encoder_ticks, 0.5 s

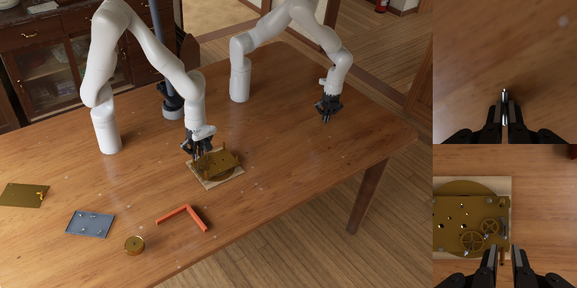R joints 15 30 -26 109 17 45 -50, 396 -98 125, -1 2 -100, -1 -100 -2, 16. L joints -5 46 41 112 -47 40 -73, 414 558 25, 0 0 -100, 51 86 0, 5. Camera 1343 -610 1194, -61 39 -69, 53 85 0
2217,2386,1748,3286,2236,2561,1477,16,1987,2567,2517,3327,1516,2506,1216,5

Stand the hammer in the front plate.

2269,2368,1765,3215,2200,2639,1316,16,2010,2491,2550,3295,1620,2618,1245,0
